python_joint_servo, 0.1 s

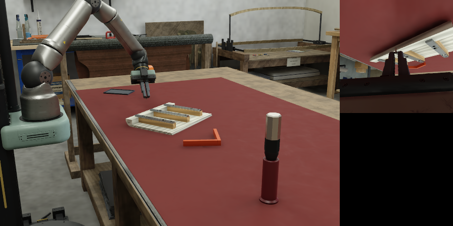R joints -29 40 -3 99 -35 71 -38, 505 91 79, -7 -67 -74, 100 -9 -1, 6. Torso joints 430. Base. Camera -25 -1586 496, 34 90 -28, 93 -36 -2
arm.servo_j([-0.511, 0.691, -0.061, 1.730, -0.612, 1.234, -0.670])
arm.gripper.move(0.006)
torso.move(0.430)
base.move(0.000, 0.000, 0.000)

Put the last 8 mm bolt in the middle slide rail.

arm.servo_j([-0.549, 0.696, -0.111, 1.789, -0.756, 1.230, -0.666])
arm.gripper.move(0.000)
